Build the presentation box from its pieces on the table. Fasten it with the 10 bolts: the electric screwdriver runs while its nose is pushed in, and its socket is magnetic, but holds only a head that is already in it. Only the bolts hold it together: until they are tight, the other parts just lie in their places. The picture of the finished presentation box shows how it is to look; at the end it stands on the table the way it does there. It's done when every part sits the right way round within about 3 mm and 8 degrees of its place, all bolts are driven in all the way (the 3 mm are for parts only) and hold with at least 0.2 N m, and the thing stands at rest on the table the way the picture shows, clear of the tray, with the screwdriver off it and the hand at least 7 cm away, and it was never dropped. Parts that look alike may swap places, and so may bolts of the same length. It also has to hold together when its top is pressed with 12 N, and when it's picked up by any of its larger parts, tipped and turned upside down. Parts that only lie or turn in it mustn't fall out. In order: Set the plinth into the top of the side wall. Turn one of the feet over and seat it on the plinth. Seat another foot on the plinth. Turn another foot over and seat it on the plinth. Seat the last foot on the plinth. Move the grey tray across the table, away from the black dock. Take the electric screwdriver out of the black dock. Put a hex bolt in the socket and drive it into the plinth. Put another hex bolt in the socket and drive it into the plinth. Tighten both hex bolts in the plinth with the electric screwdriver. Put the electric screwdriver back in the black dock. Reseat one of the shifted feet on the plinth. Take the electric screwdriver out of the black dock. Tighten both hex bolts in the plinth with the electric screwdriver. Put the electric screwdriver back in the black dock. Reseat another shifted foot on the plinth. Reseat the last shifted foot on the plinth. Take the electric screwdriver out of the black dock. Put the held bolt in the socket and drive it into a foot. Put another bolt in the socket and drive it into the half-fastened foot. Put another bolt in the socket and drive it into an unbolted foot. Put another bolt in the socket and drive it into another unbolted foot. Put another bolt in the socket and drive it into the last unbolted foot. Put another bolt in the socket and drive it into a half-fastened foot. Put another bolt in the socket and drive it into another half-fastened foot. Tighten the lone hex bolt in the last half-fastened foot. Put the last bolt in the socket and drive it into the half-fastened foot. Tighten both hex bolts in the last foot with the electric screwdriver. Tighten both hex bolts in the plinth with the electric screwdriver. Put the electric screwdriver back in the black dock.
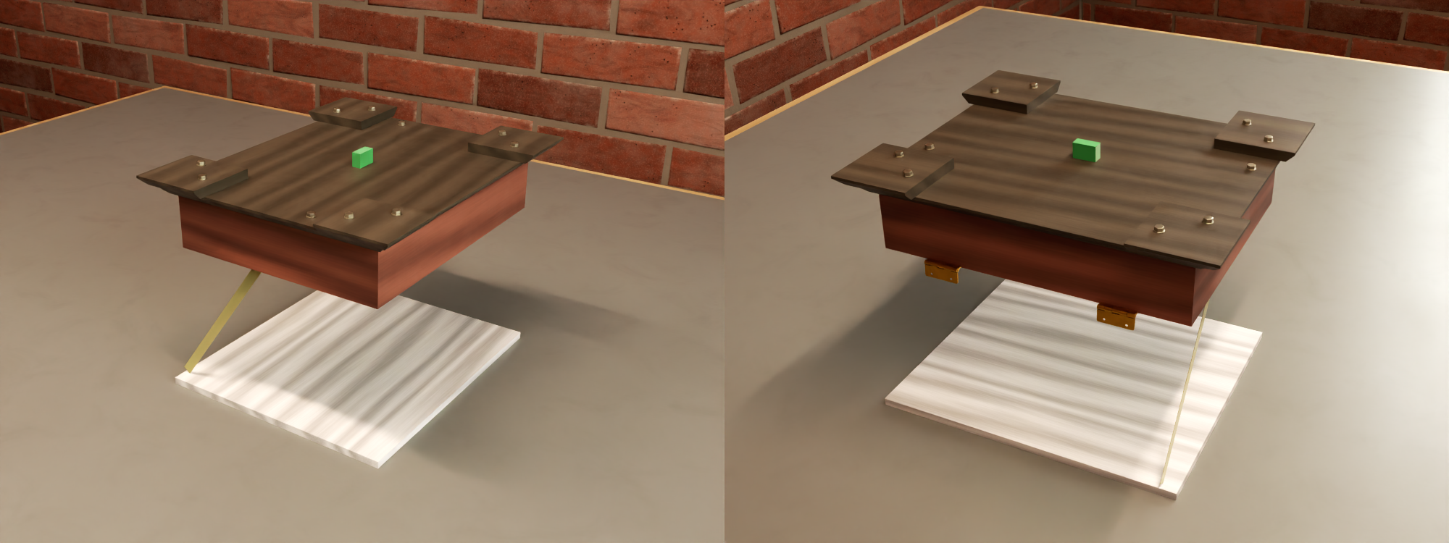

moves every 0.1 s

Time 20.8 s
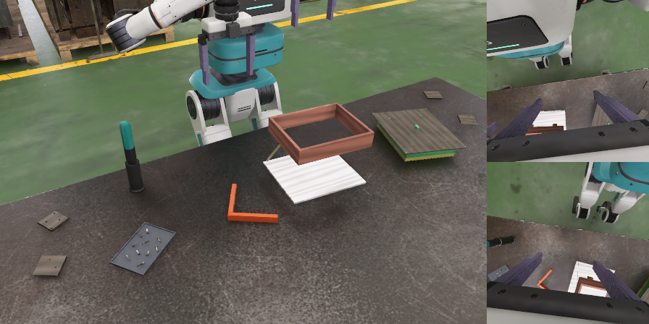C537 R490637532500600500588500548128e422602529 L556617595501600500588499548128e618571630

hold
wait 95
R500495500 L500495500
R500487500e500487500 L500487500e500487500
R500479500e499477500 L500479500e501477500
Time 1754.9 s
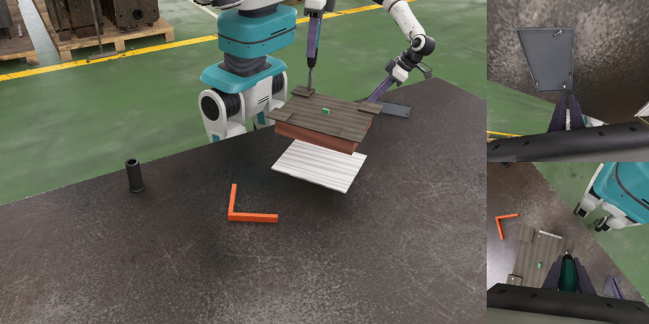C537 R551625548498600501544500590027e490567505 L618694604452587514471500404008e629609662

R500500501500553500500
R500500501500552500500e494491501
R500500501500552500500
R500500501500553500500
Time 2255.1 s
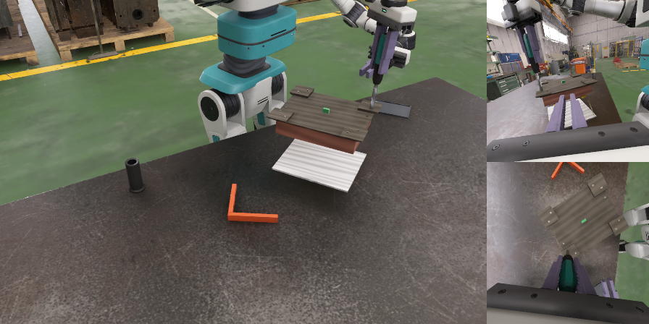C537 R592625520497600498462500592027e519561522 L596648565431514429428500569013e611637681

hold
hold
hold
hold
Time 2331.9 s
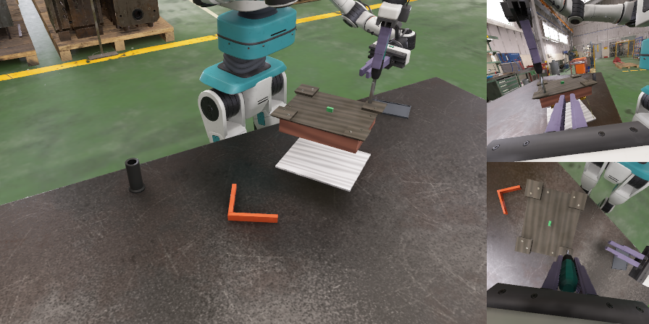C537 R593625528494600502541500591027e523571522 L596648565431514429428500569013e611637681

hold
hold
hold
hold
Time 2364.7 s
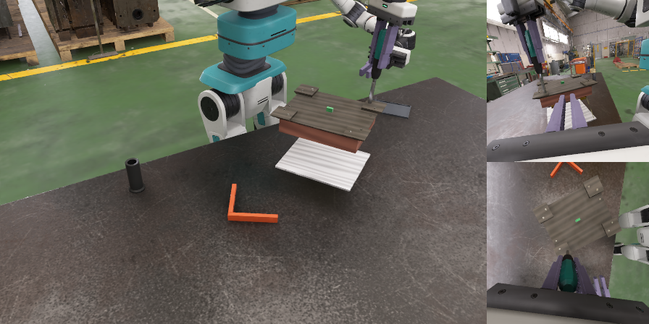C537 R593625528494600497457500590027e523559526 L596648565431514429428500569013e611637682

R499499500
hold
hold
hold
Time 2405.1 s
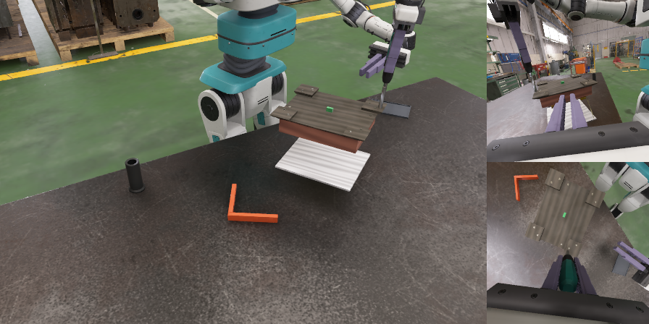C537 R598623519493600502525500597027e530570529 L596648565431514429428500569013e611637681

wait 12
R500499501
R499499502500503500500
R496499504500511500500
R493499505500516500500
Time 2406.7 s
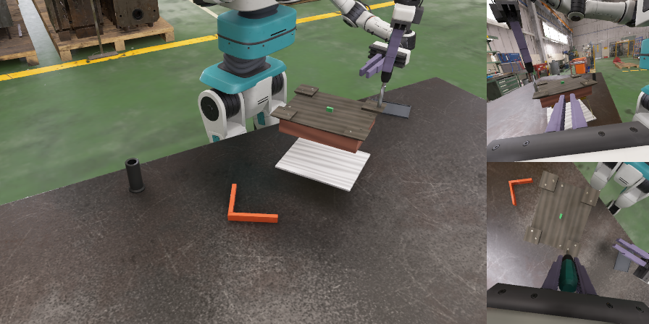C537 R597623520493600502536501593027e529570528 L596648565431514429428500569013e611637681

R494499503501513500500
R497499501501508500500
R499500501
hold
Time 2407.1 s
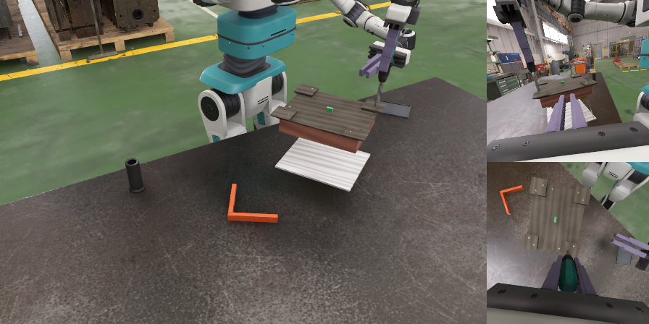C537 R596624521494600504545500589027e527571525 L596648565431514429428500569013e611637681

R499500500
hold
hold
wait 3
R500500500
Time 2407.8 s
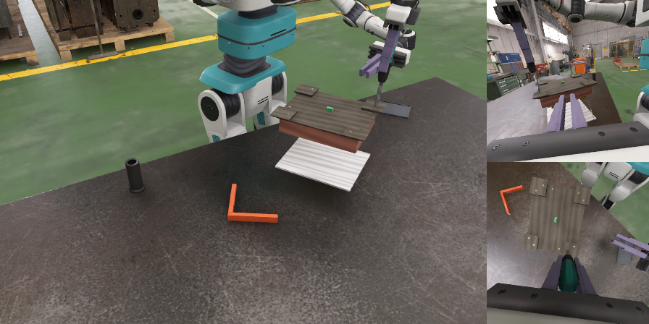C537 R596624520494600504545500589027e527571525 L596648565431514429428500569013e611637681

hold
R500499500
R500499500
R500500499
R500501499500505500500
R500502499500517500500
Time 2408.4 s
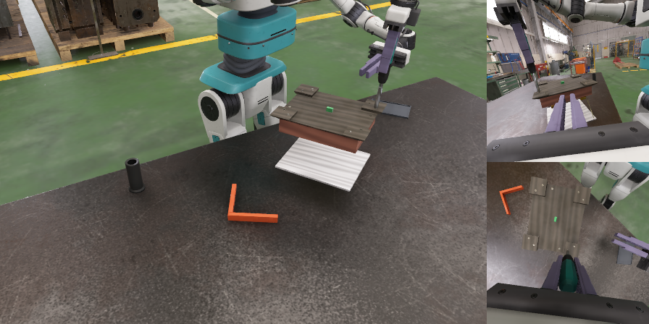C537 R596624520494600504548500588027e527571525 L596648565431514429428500569013e611637681

R500501500500528500500
R499501501500531500500
R499501501500531500500
R499501501500531500500
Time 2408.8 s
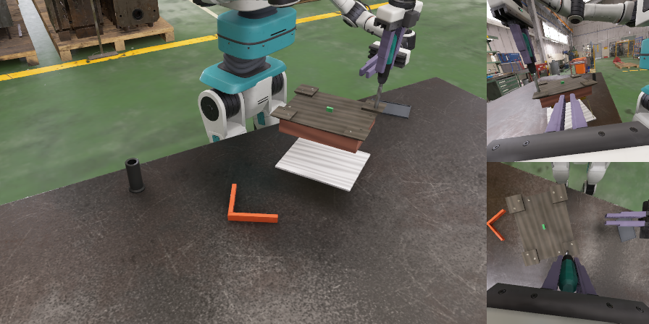C537 R596624520496600505581500558027e525571523 L596648565431514429428500569013e611637681

R499501501500531500500e493498495
R499502500500531500500
R500502499501531500500
R500501499500531500500
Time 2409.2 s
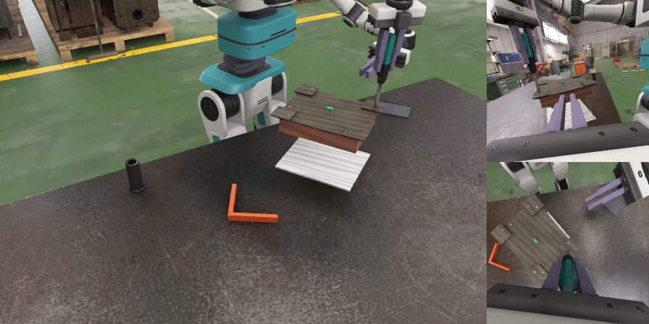C537 R596624520499600507599500514027e522571521 L596648565431514429428500569013e611638682

R500501500500531500500
R501501500500532500500
R501502500500532500500
R500501501500531500500
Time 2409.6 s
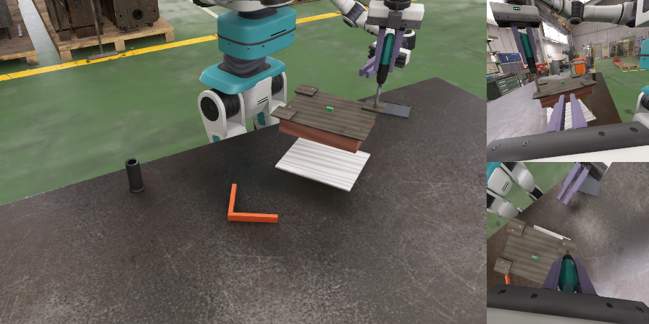C537 R596625520502600506594500466027e520570519 L596648565431514429428500569013e611638682

R500501501500531500500
R499501500500531500500
R499501500500531500500
R499501500501531500500
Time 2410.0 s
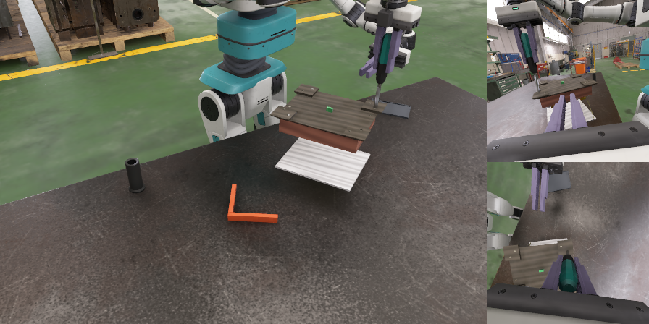C537 R595625520506600504568499427027e517570518 L596648565431514429428500569013e611638682

R500501500501531500500
R500501500500531501500
R500501500500531501500e499494501
R500501500500531500500
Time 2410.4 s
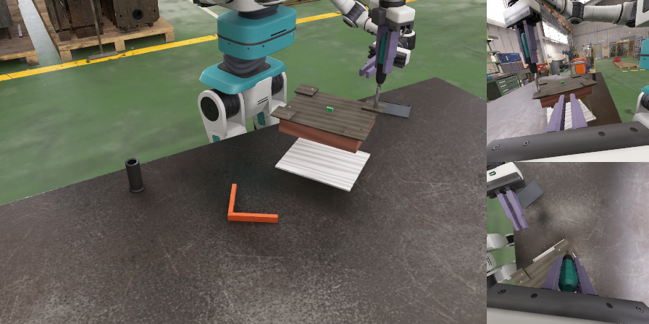C537 R595625520507600501527500404027e516568517 L596648565431514429428500569013e611637682

R500501501500531500500
R500501501500531500500
R500501501501532501500
R500501501501532501500
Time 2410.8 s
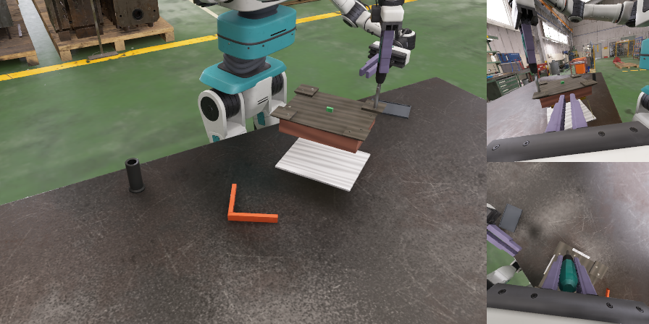C537 R595625520507600498478499402027e516567518 L596648565431514429428500569013e611637681

R500501501501531500500
R499501501501531500500
R499501501501531500500
R500501501500531501500
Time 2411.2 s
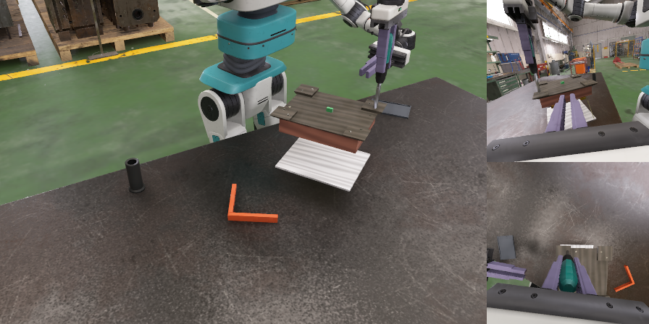C537 R595625520506600495436500424027e517565518 L596648565431514429428500569013e611637681

R501501501501531501500
R501501500501531500500
R501501501501531500500
R501501501501531500500
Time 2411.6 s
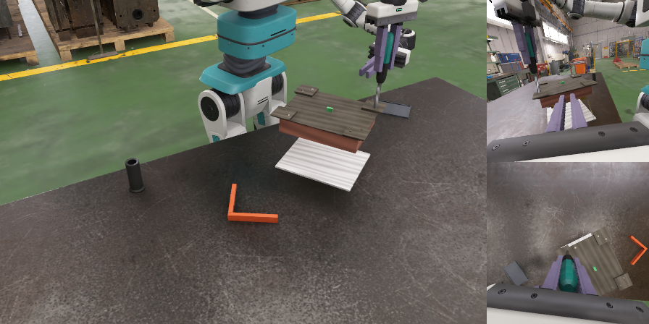C537 R595625520503600493408500462027e519564521 L596648565431514429428500569013e611637681

R501501501501531500500
R500501501500531500500
R500501501500531500500
R499501500501531500500
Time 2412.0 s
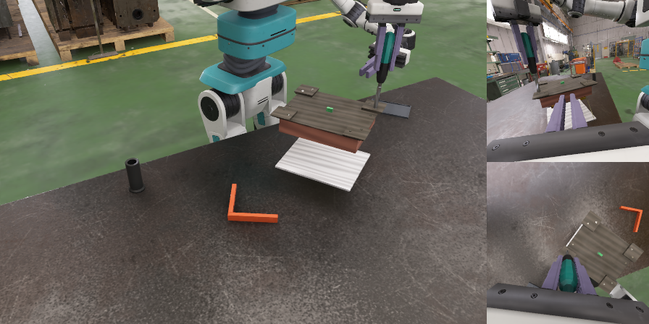C537 R595625521499600492400500509027e521564523 L596648565431514429428500569013e611637681

R499502500501531500500
R500502500501531500500
R500501500500531500500
R500500500500531500500
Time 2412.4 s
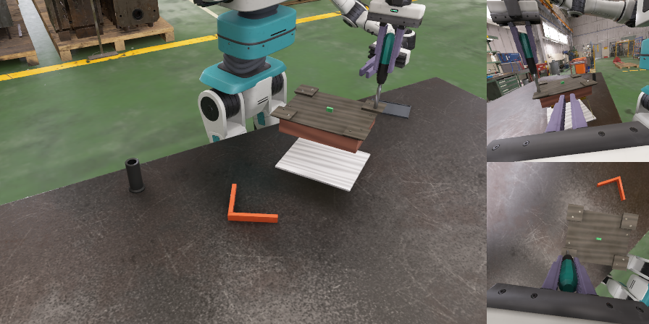C537 R595625520496600494416500554027e523564524 L596648565431514429428500569013e611637681

R500500501500526500500
R500500501501514500500
hold
hold
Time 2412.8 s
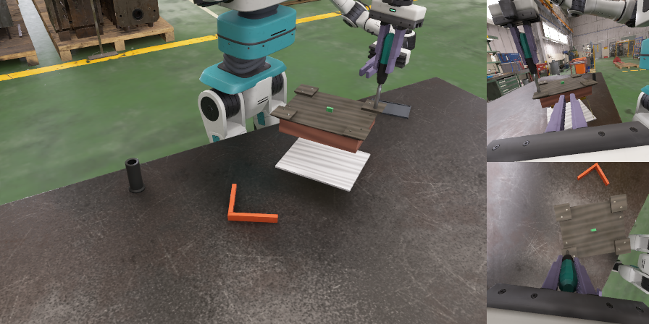C537 R595625521495600495432500573027e524564525 L596648565431514429428500569013e611637681

hold
hold
hold
hold
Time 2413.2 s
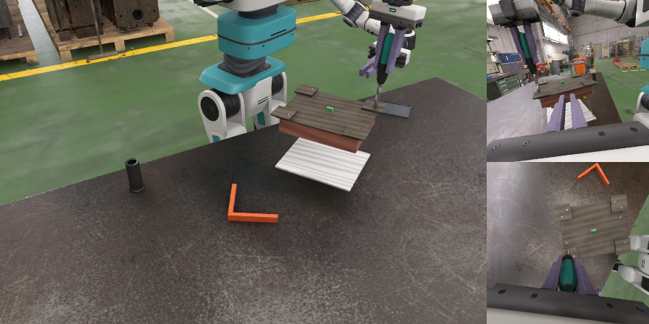C537 R595625521495600495431500573027e524564525 L596648565431514429428500569013e611637681

hold
hold
hold
hold
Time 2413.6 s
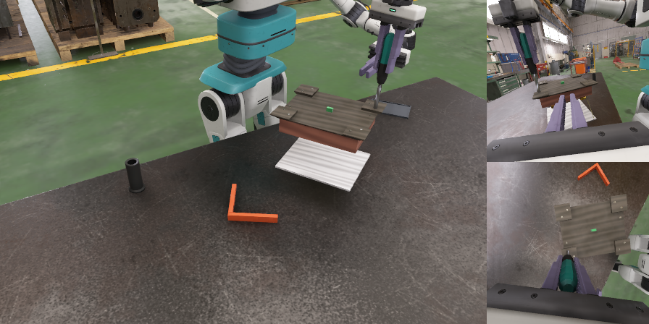C537 R595625521495600495431500573027e524564525 L596648565431514429428500569013e611637681

hold
hold
hold
hold
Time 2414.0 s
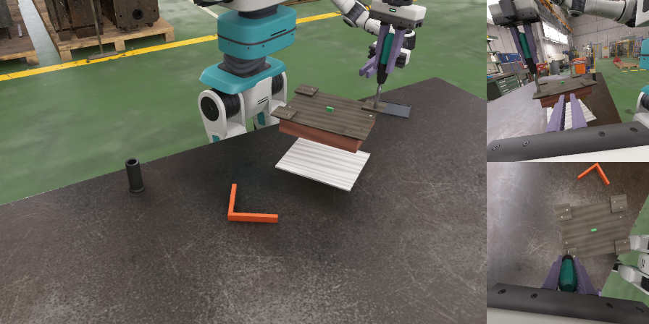C537 R595625521495600495431500573027e524564525 L596648565431514429428500569013e611637681

hold
hold
hold
hold
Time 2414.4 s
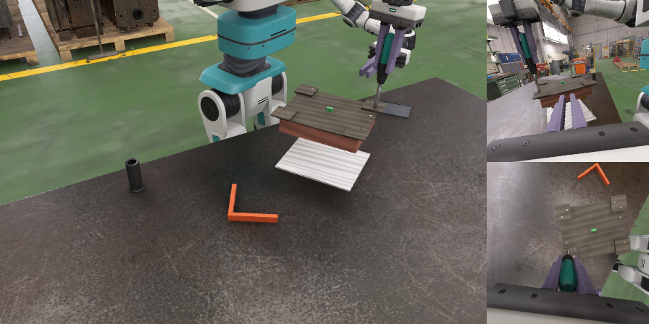C537 R595625521495600495431500573027e524564525 L596648565431514429428500569013e611637681

hold
hold
hold
hold
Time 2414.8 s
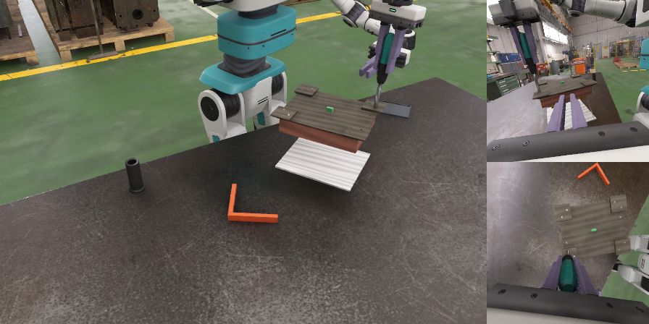C537 R595625521495600495431500573027e524564525 L596648565431514429428500569013e611637681

hold
hold
hold
hold
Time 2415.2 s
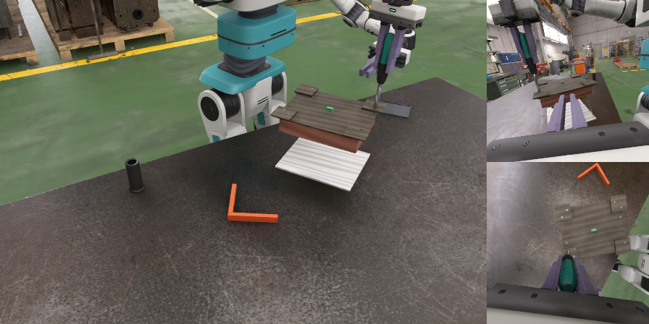C537 R595625521495600495431500573027e524564525 L596648565431514429428500569013e611637681

hold
hold
hold
hold
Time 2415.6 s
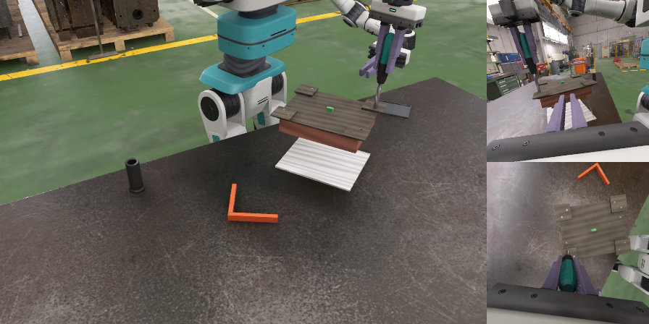C537 R595625521495600495431500573027e524564525 L596648565431514429428500569013e611637681

hold
hold
hold
hold
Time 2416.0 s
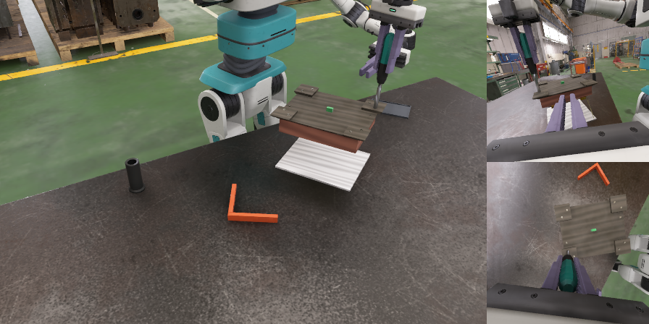C537 R595625521495600495431500573027e524564525 L596648565431514429428500569013e611637681

hold
hold
hold
hold
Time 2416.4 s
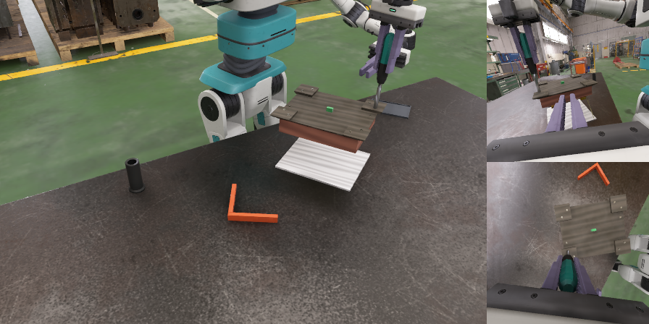C537 R595625521495600495431500573027e524564525 L596648565431514429428500569013e611637681

hold
hold
hold
hold
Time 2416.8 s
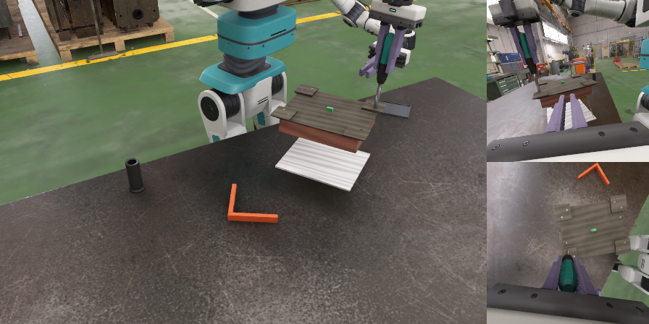C537 R595625521495600495431500573027e524564525 L596648565431514429428500569013e611637681

hold
hold
hold
hold
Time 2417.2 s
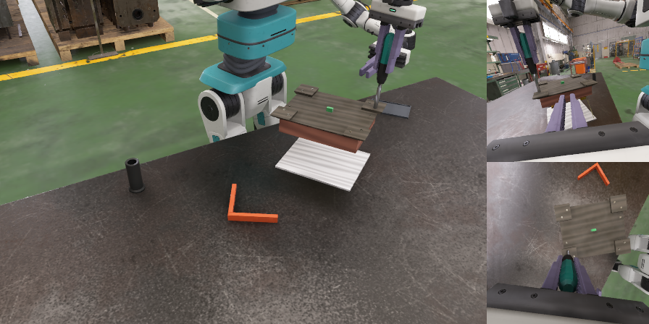C537 R595625521495600495431500573027e524564525 L596648565431514429428500569013e611637681

hold
hold
hold
hold
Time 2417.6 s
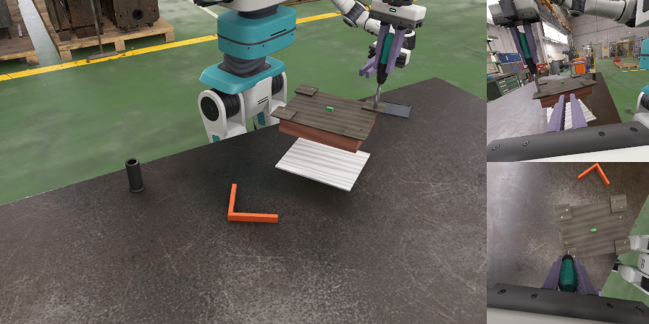C537 R595625521495600495431500573027e524564525 L596648565431514429428500569013e611637681

hold
hold
hold
hold
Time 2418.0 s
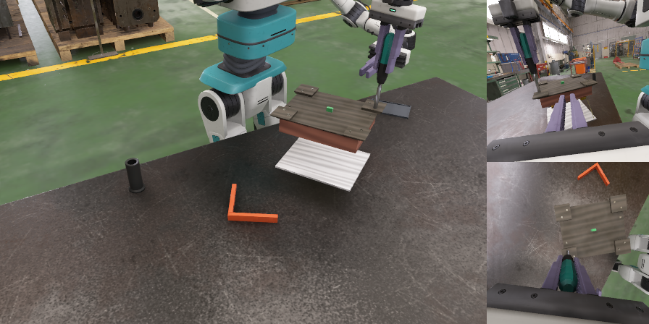C537 R595625521495600495431500573027e524564525 L596648565431514429428500569013e611637681

hold
hold
hold
hold
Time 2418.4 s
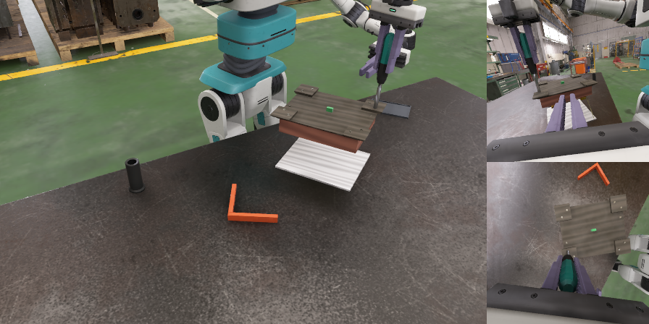C537 R595625521495600495431500573027e524564525 L596648565431514429428500569013e611637681

hold
hold
hold
hold
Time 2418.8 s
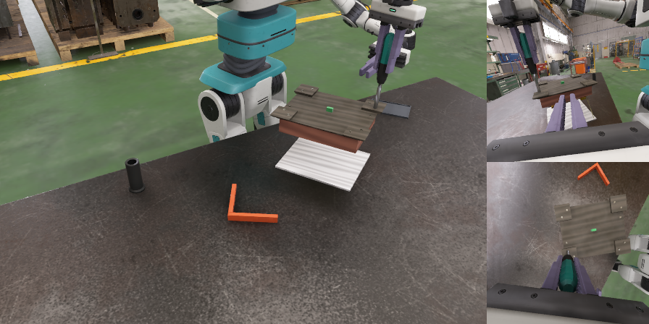C537 R595625521495600495431500573027e524564525 L596648565431514429428500569013e611637681

hold
hold
hold
hold
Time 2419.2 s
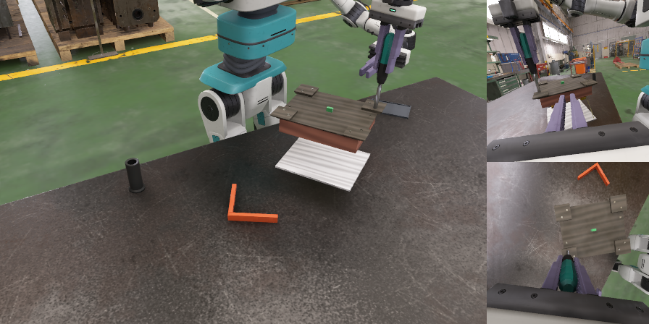C537 R595625521495600495431500573027e524564525 L596648565431514429428500569013e611637681

hold
hold
hold
hold
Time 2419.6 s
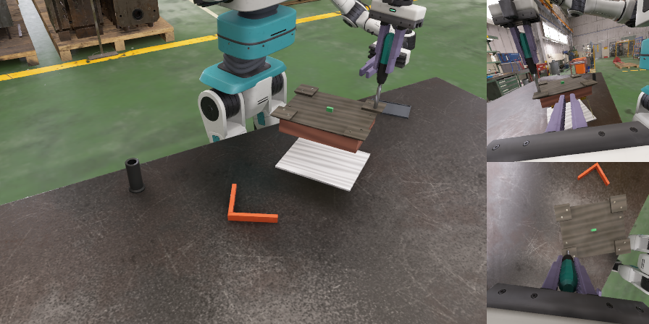C537 R595625521495600495431500573027e524564525 L596648565431514429428500569013e611637681

hold
hold
hold
hold
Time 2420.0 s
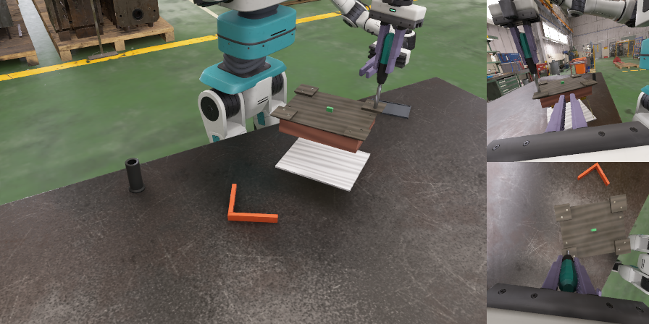C537 R595625521495600495431500573027e524564525 L596648565431514429428500569013e611637681

hold
hold
hold
hold
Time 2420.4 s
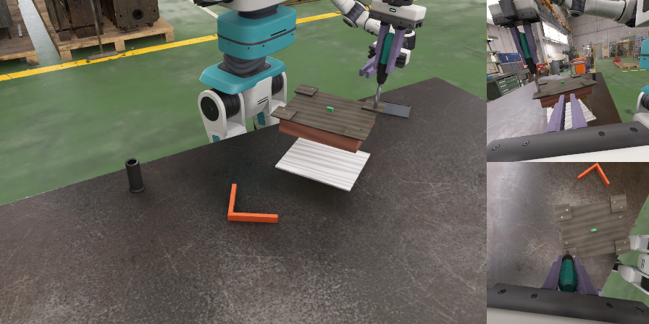C537 R595625521495600495431500573027e524564525 L596648565431514429428500569013e611637681

hold
hold
hold
hold
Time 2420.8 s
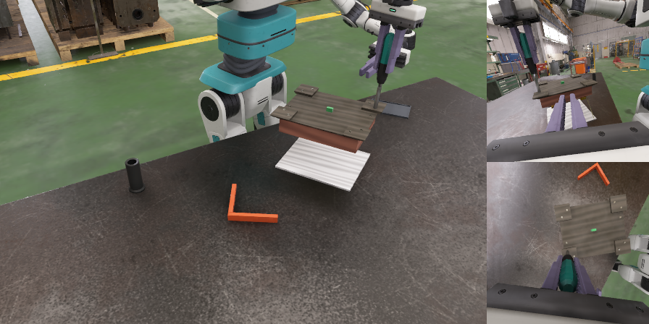C537 R595625521495600495431500573027e524564525 L596648565431514429428500569013e611637681

hold
hold
hold
hold
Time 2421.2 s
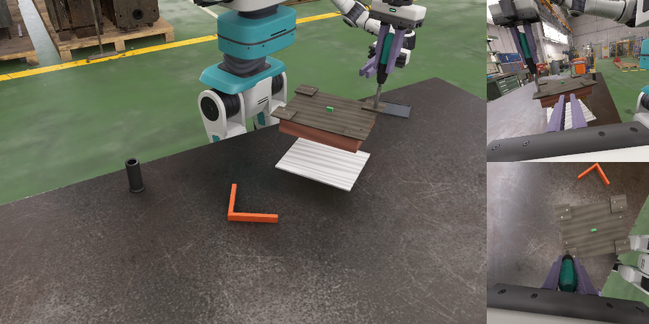C537 R595625521495600495431500573027e524564525 L596648565431514429428500569013e611637681

hold
hold
hold
hold
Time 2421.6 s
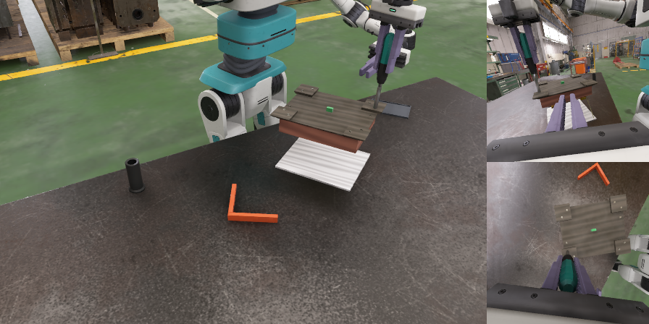C537 R595625521495600495431500573027e524564525 L596648565431514429428500569013e611637681

hold
hold
hold
hold
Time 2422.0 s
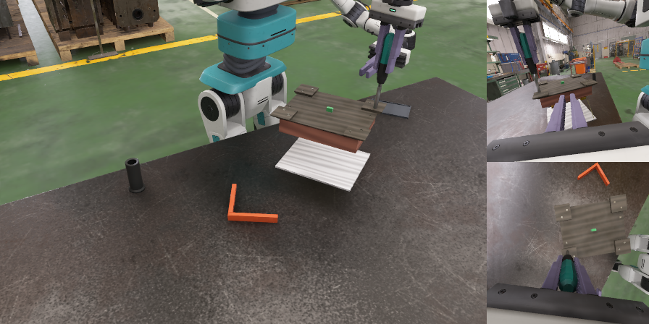C537 R595625521495600495431500573027e524564525 L596648565431514429428500569013e611637681

hold
hold
hold
hold
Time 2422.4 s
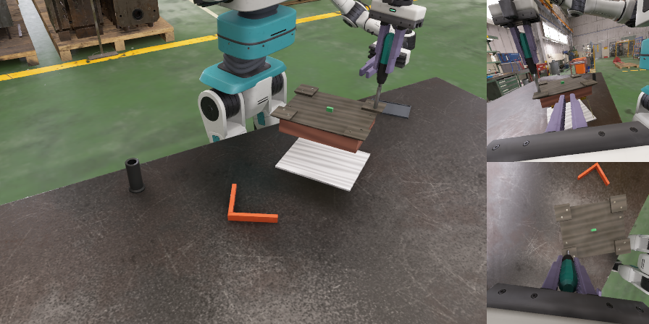C537 R595625521495600495431500573027e524564525 L596648565431514429428500569013e611637681

hold
hold
hold
hold
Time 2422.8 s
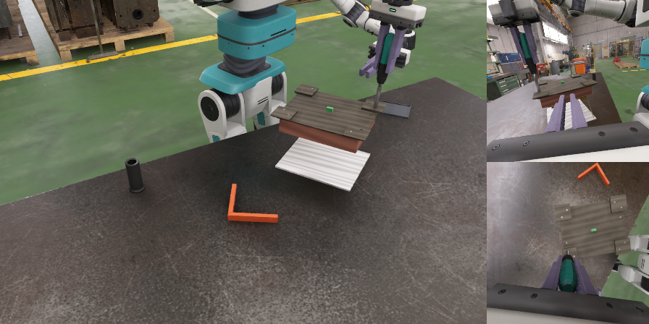C537 R595625521495600495431500573027e524564525 L596648565431514429428500569013e611637681

hold
hold
hold
hold
